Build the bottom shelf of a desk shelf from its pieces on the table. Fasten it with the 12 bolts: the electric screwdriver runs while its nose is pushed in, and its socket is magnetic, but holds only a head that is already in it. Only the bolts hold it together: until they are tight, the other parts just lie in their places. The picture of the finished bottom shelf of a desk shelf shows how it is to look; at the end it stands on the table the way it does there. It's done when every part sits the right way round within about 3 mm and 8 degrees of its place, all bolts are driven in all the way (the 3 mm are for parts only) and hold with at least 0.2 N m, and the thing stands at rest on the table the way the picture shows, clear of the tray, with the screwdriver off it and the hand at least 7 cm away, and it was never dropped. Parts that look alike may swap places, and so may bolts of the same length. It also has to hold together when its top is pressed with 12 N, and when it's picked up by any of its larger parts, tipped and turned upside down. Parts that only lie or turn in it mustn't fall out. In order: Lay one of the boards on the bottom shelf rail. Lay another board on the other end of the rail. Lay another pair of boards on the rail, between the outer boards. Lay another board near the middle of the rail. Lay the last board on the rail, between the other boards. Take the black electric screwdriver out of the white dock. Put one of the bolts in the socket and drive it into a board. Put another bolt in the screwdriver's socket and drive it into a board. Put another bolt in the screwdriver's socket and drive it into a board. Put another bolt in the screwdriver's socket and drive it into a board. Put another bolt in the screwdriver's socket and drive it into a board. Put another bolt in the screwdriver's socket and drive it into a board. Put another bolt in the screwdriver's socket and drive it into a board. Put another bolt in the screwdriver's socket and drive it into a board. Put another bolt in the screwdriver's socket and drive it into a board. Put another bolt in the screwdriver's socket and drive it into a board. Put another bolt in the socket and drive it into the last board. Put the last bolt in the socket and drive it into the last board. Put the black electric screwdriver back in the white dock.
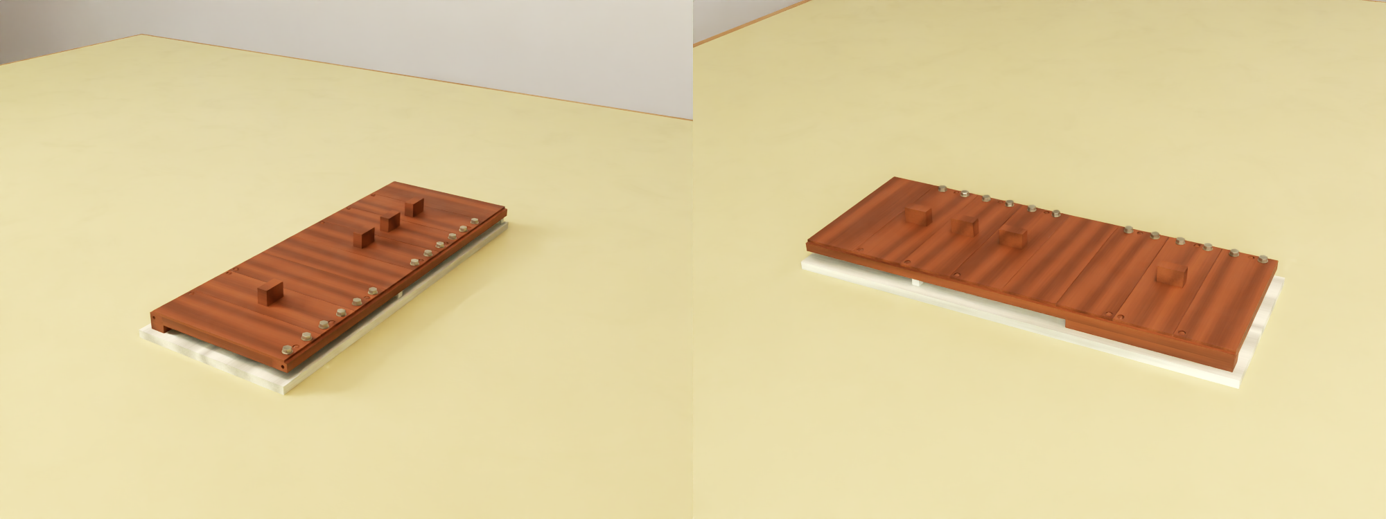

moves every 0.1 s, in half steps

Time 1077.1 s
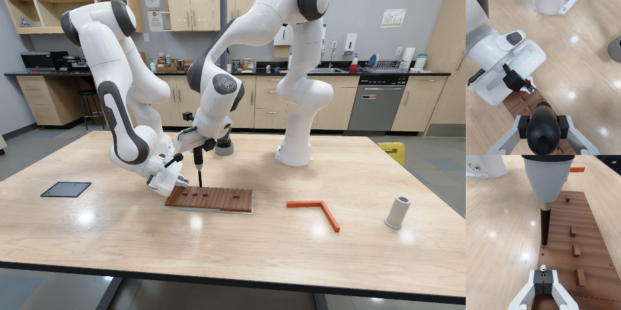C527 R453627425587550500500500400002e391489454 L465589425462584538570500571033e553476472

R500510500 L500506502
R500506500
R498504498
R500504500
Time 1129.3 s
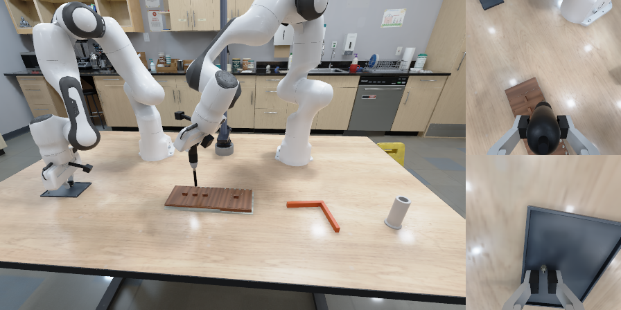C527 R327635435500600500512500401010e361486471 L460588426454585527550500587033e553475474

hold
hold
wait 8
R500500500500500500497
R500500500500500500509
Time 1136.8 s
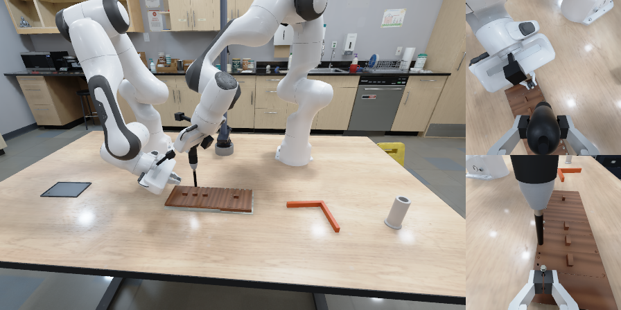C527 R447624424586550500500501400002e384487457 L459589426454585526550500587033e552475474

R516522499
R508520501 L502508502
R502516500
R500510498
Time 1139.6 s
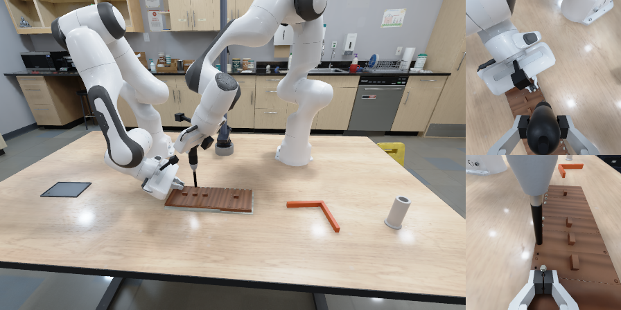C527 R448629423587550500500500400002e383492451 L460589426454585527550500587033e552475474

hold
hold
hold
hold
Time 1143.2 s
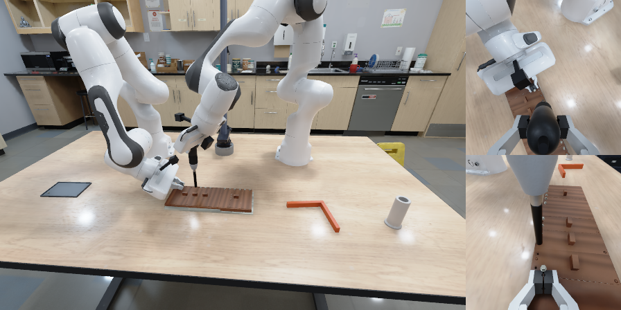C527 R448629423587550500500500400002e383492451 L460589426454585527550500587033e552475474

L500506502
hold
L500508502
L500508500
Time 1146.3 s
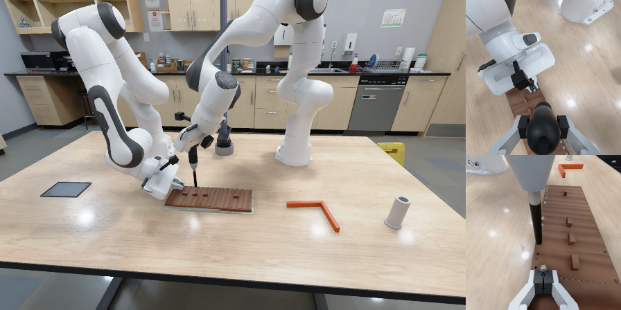C527 R448629423587550500500500400002e383492451 L460588426454585526550500587033e552475474

L500470500
L500474498
L500480500
L500488500
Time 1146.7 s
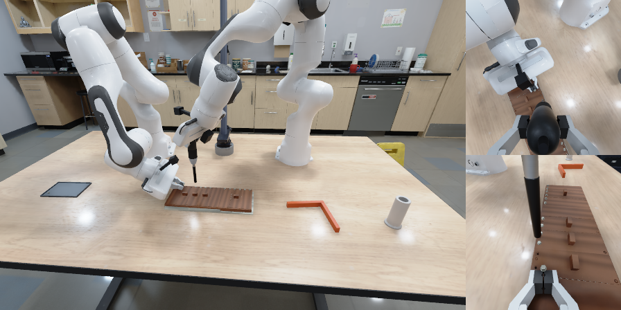C527 R448629423587550500500500400002e383492451 L459583426454585527550500587033e555474476

hold
hold
hold
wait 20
R500498502 L500492500
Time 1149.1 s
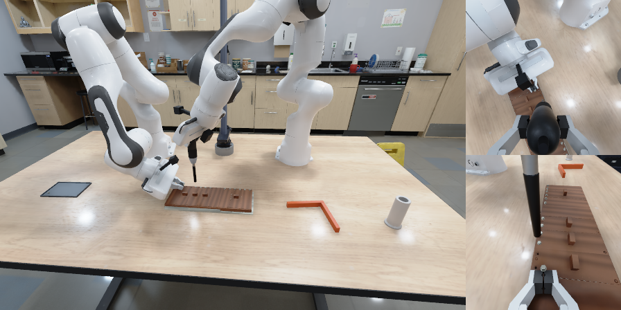C527 R448629423587550500500500400002e383492451 L459583426454585527550500587033e555474476

R500490502 L500484498
R506480499500500498500 L504468496500502500500
R514470495500500496500 L510454495500506500500
R529466491499500490500 L525438486500520500500
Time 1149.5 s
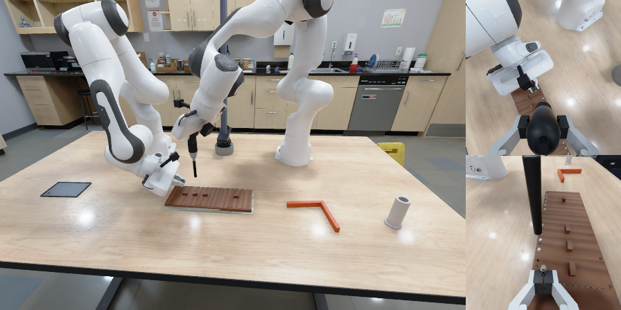C527 R451624423587549500499500400002e385489454 L461575425455585528553500585033e559473478

R545468486499500484500 L540432476500534500500
R563470480500498478500 L551436467500544500500
R574468477500498474500 L557446467500550500500
R574468477500500474500 L554460471502546500500
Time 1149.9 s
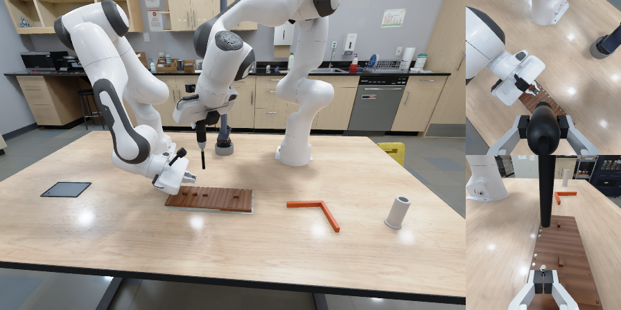C527 R464617419594534501501500400002e385491453 L472563419466585541578501563033e564472479

R568470478500502476500 L544472476502536500500
R557476483500502482500e496520480 L527490486500522498500
R543482490499500490500 L511506493500510500500
R528486496499500494500
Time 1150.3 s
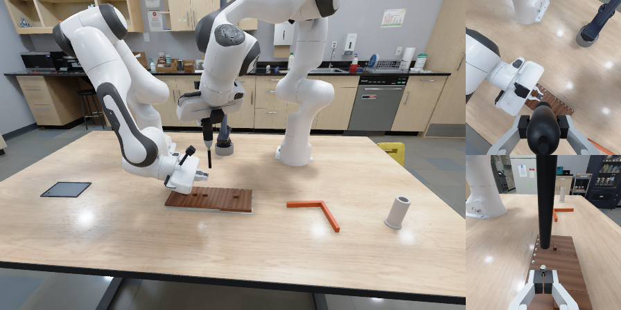C527 R475612416597524500500500400002e385495449 L477562417472585545586500551033e564472477

R518488498 L500504500
R508492499
hold
R500500500
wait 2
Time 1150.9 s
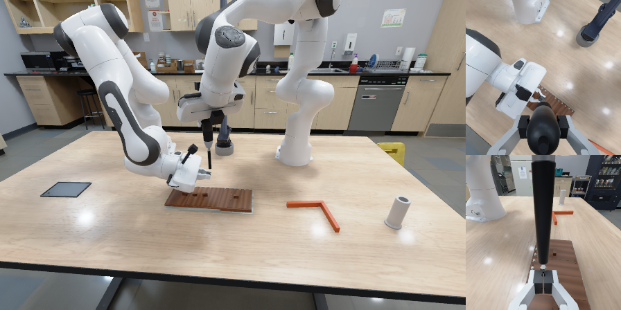C527 R477611416597523500500500400002e386494449 L476562417472585545586501552033e563472477

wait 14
L500500498
L502504498
L502508500
L502510500
L502510500
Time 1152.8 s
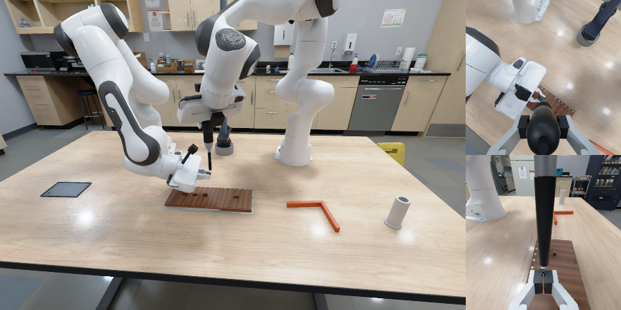C527 R477611416597523500500500400002e386494449 L477564416472585545586501552033e563473477

L500510500
L500508500
L500504502
L500502502500498500500
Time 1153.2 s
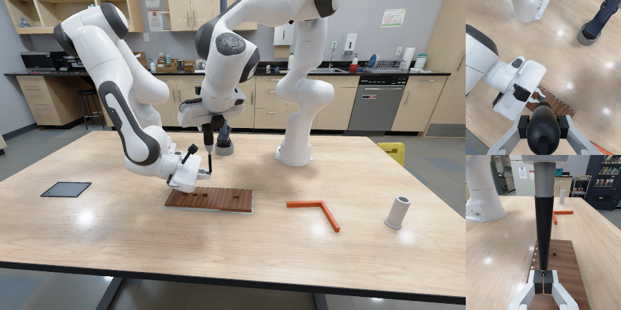C527 R477611416597523500500500400002e386494449 L477566417472585545586501552033e562473476

hold
L500500500
L498500500500496500500
L498500498500494500500
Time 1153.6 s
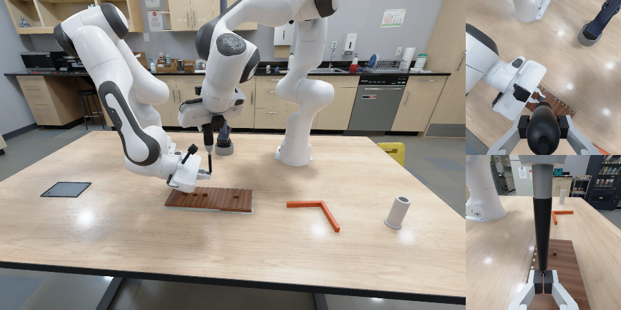C527 R477611416597523500500500400002e386494449 L477566417471585545585501553033e563473477

L500500498
L502500498
L502500498500504500500
L502498500500508500500
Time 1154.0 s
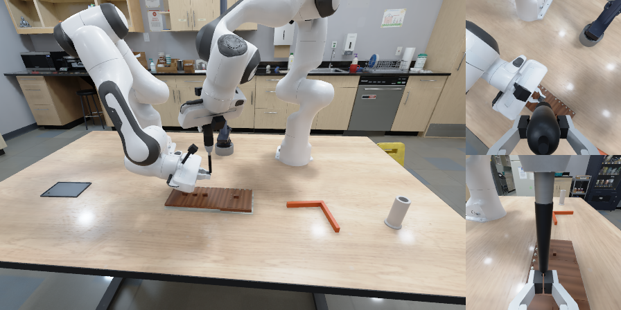C527 R477611416597523500500500400002e386494449 L477566416471585545584501554033e562473476

L502498502500510498500
L500498504500508498500
hold
L498498502
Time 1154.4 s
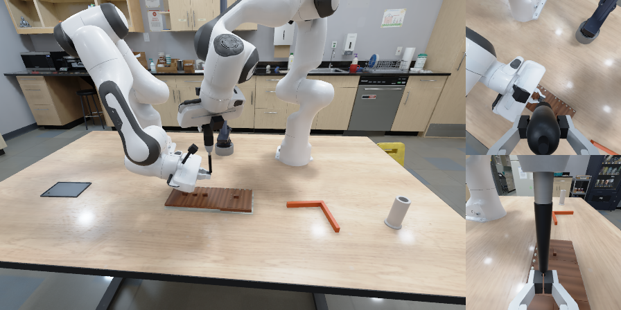C527 R477611416597523500500500400002e386494449 L477566417474585546587501549033e562473476

L498500498502496500500
L498500498502492500500
L502500498
hold
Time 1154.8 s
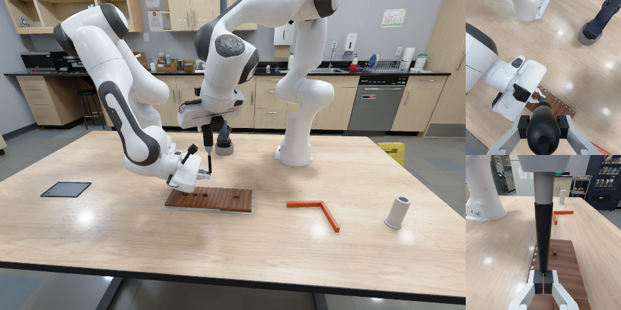C527 R477611416597523500500500400002e386494449 L476567417472585545585500552033e562473476

L502500500
hold
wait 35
R500500500500500500514
R500500500500500500508
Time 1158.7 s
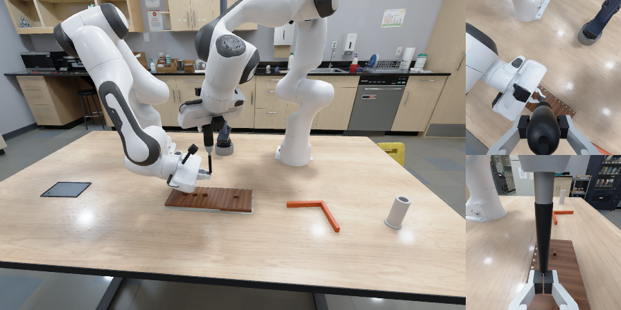C527 R477611416597523500500500400004e386494449 L477567417472585545585500552033e562473476

hold
hold
hold
hold
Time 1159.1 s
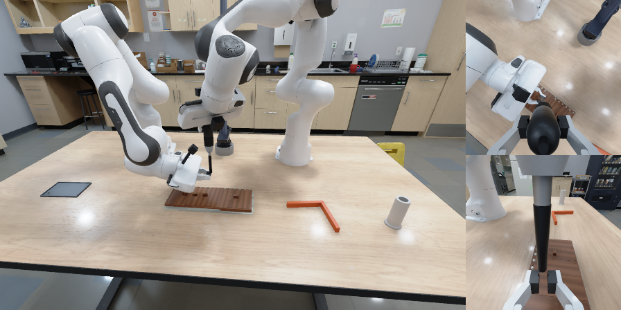C527 R477611416597523500500500400009e386494449 L477567417472585545585500552033e562473476

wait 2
R498500500
R492500501
R484500499
R474502500
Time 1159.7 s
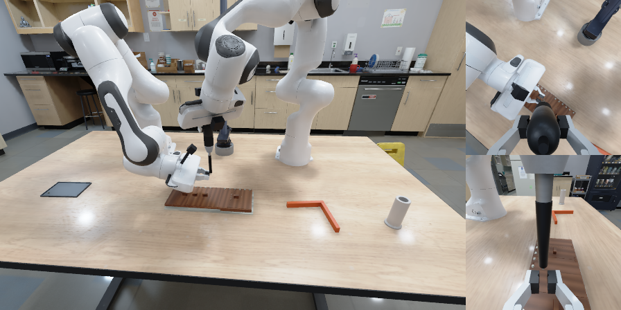C527 R475611416597523500500500400009e386494449 L477567417472585545585500552033e562473476

R468504499
R470504499
R474502498
R466502497502500504500 L496502502500498500500
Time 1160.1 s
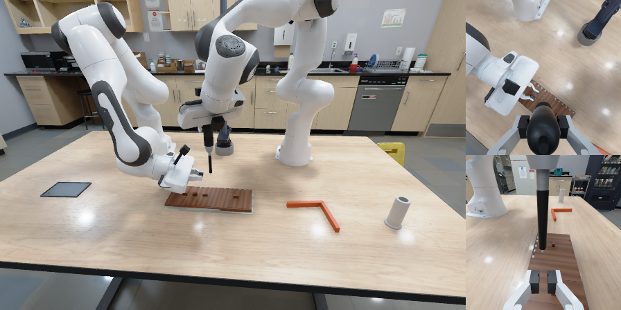C527 R469612415597523500500500400009e384493450 L477567417472585545585500552033e562473476

R449504492505500508500 L488504505500496500500
R434506484507498513500 L475512512500492500500
R421508475512498521500 L463518517500488500500
R409510470515498529500 L450526525500484500500
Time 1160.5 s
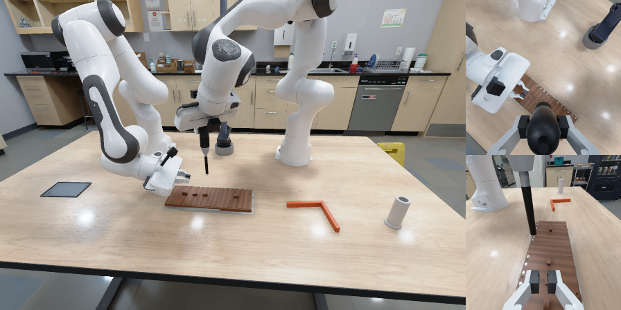C527 R456613413595532502500506400009e382489455 L472569419470585544582500557033e560473476

R401514467517498535500 L440530529500482500500
R393514467517498537500 L439534532500482500500
R391512472515500535500 L444532527498482500500
R391510476515500535500 L459530518498486502500
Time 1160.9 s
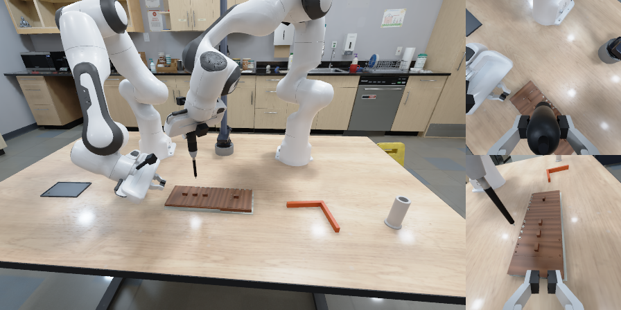C527 R434616406584554508498518402009e382486460 L459576425465585539574500567033e555475474

R394510479515500535500 L473528512500492502500
R392510482513502535500 L486528503500496500500
R390510484511504535500 L492526501500498500500
R390510486509504533500 L498522500
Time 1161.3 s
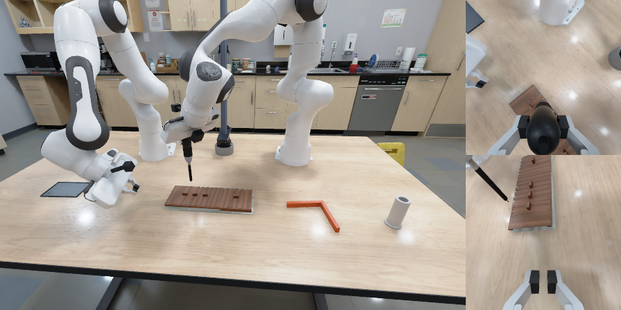C527 R411618402569571513491527404009e382484463 L455582426463585538571500570033e551476472

R389510492509504533500 L500516500
R387510498509506533500 L500508500
R390508502507506532500
R388510508505506532500
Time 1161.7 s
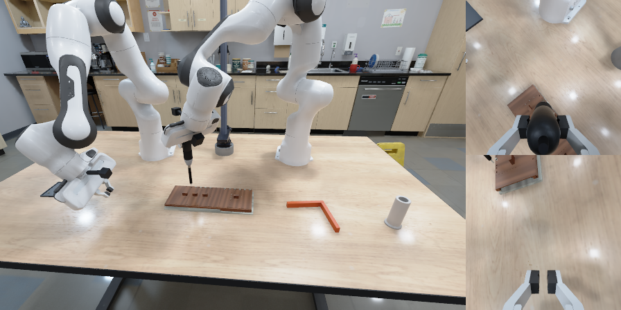C527 R387620402552584516480530407009e380483464 L455585427462585538571500570033e550477471

R389512516503508530500
R392514522501508530500
R394514528500508528500
R394512531498508526500
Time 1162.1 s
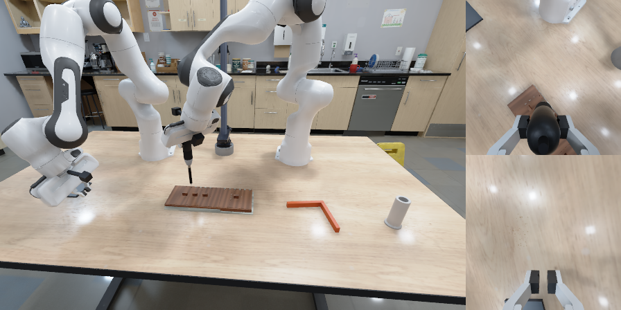C527 R364622406535593514469526408009e377483466 L455585427462585538571500570033e550477471

R395510535498510526500
R397510535496510524500
R397510535494510525500e477502508
R395512537494510523500
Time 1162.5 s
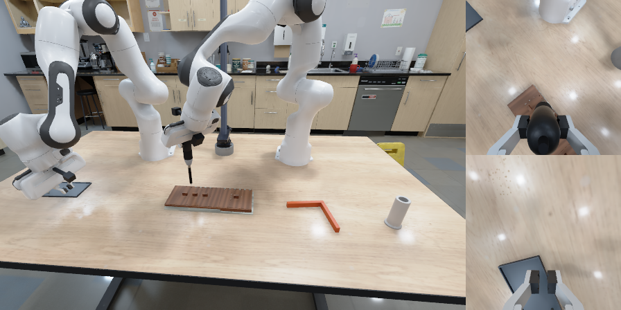C527 R342624414519598510458517411009e374483468 L455585427462585538571500570033e550477471

R395510537492512523500
R399508535492510521500
R405506533492510519500
R422510525493508517500
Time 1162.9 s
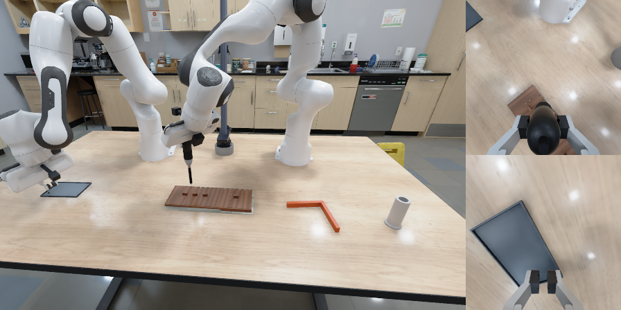C527 R321626421506600503450506413009e368485468 L455585427462585538571500570033e550477471

R441516519495506512500
R467520511497502508500
R487520507498502504500
R498512502
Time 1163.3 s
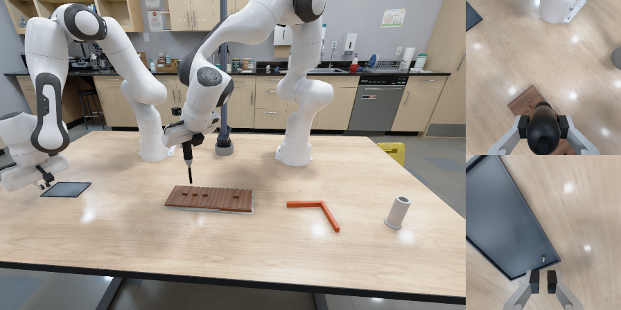C527 R312629424500600500447500415009e364487467 L455585427462585538571500570033e550477471

hold
hold
hold
hold
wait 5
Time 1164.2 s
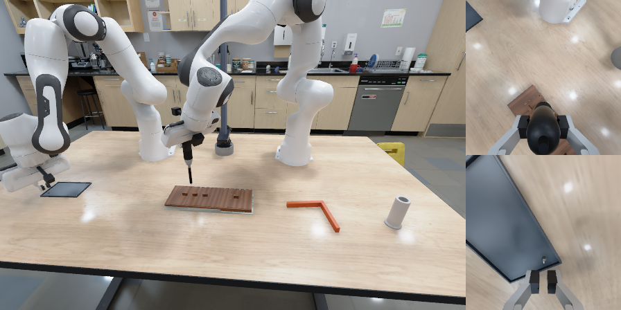C527 R312630424500600500447500415009e364488466 L455585427462585538571500570033e550477471

hold
hold
hold
hold
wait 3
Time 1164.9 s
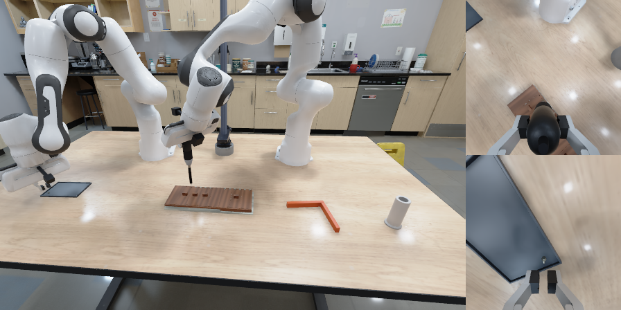C527 R312630424500600500447500415009e364488466 L455585427462585538571500570033e550477471

hold
hold
hold
hold
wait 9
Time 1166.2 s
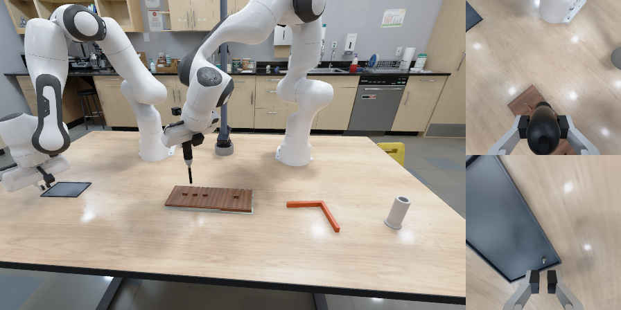C527 R312630424500600500447500415009e364488466 L455585427462585538571500570033e550477471

hold
hold
hold
hold
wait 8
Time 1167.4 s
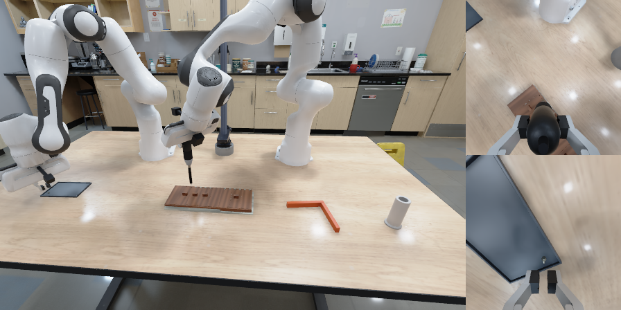C527 R312630424500600500447500415009e364488466 L455585427462585538571500570033e550477471

hold
hold
hold
hold
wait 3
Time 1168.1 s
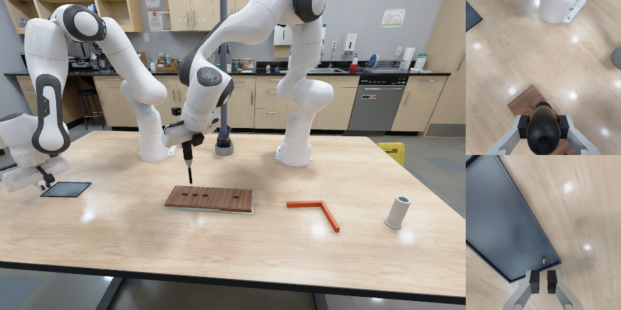C527 R312630424500600500447500415009e364488466 L455585427462585538571500570033e550477471

hold
hold
hold
hold
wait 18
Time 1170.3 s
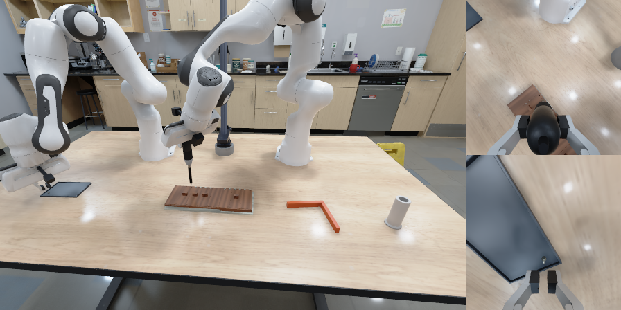C527 R312630424500600500447500415009e364488466 L455585427462585538571500570033e550477471

hold
hold
hold
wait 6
R500502500 L500500500
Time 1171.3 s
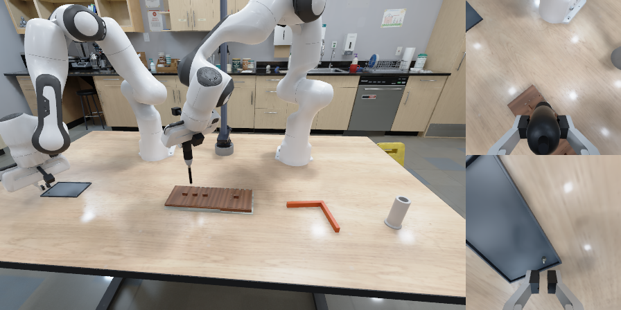C527 R312630424500600500447500415009e364488466 L455585427462585538571500570033e550477471

R500506498500498500500 L500504500
R500510498500496500500 L500508498
R500512498500496500500 L500508498
R500512500 L500506498
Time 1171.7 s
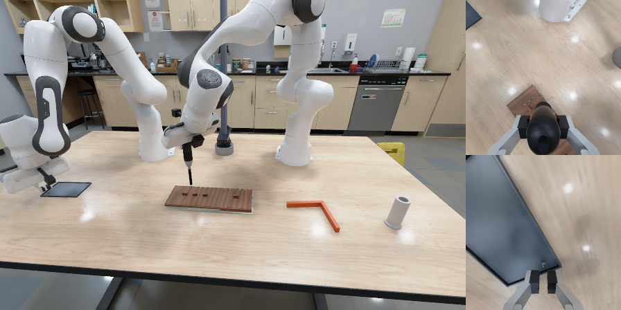C527 R312632424500600500449500414009e363489465 L455586426462585538571500570033e549477470

R500510502 L500504500
R498508502 L502504500
R498506500 L502504500
L502504498
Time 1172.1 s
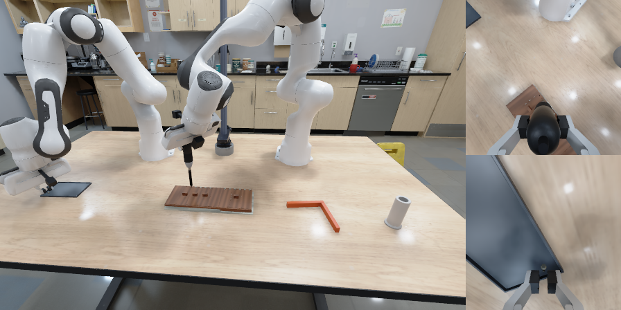C527 R312634424500600500449500414009e362490464 L455587426462585538571500570033e549477470

R500502500
R500502500
L500498500
hold
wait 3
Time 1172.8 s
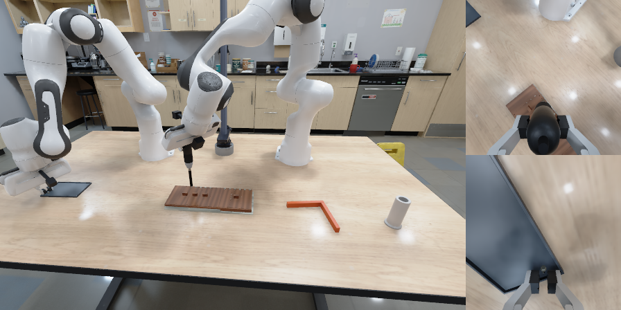C527 R312634424500600500449500414009e362490464 L455588426462585538571500570033e549477470

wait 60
R500500500500500500497
hold
hold
R500504500500500500497
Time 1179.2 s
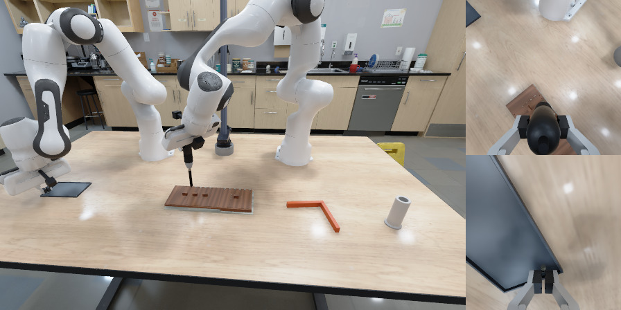C527 R312634424500600500449500414003e362490464 L455588426462585538571500570033e549477470

hold
R500502500
hold
hold
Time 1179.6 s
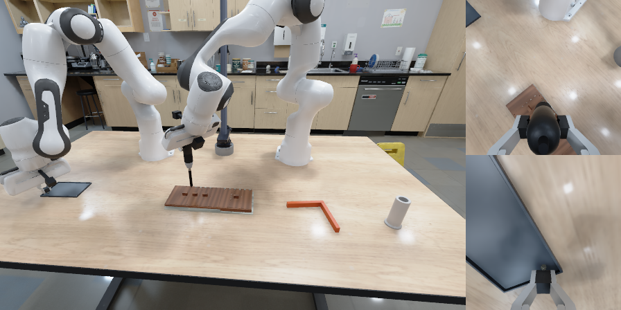C527 R312634424500600500449500414000e362490464 L455588426462585538571500570033e549477470

hold
hold
hold
hold
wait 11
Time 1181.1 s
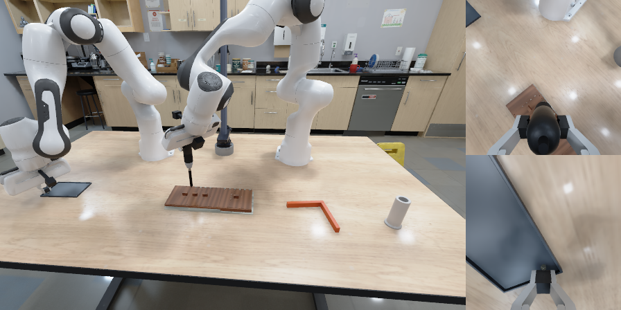C527 R312634424500600500449500414000e362490464 L455588426462585538571500570033e549477470

hold
hold
hold
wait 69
R500502502
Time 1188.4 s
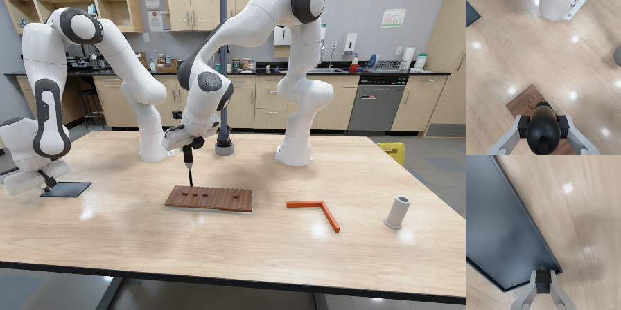C527 R312634424500600500449500414000e362490464 L455588426462585538571500570033e549477470

R502502502
R502502502
R502502502
R502502502
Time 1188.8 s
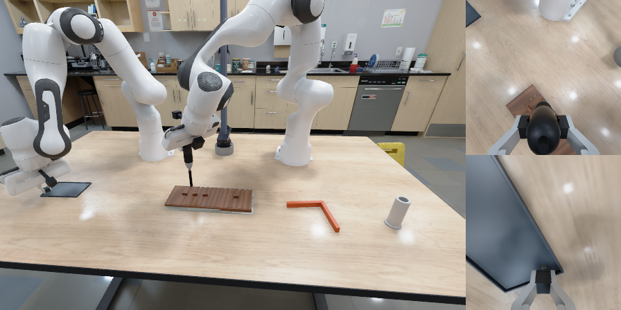C527 R312634424500600500449500414000e362490464 L455588426462585538571500570033e549477470

R502502502
R504502504
R504502504
R504504504
